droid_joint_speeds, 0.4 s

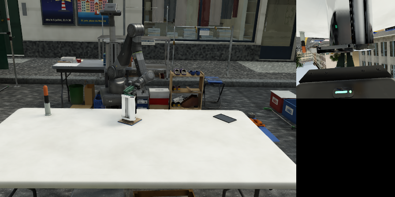R joints -29 41 115 -81 72 -25, 517 2 983, 44 -83 -34, 88 47 -1, 6. Torso joints 445. Base. Camera 2295 -313 1518, -92 25 -31, 25 97 2

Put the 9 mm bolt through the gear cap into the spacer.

[0.00, 0.00, 0.02, -0.01, 0.00, 0.02, 1.00, 0.000, 0.000, 0.000, 0.000]
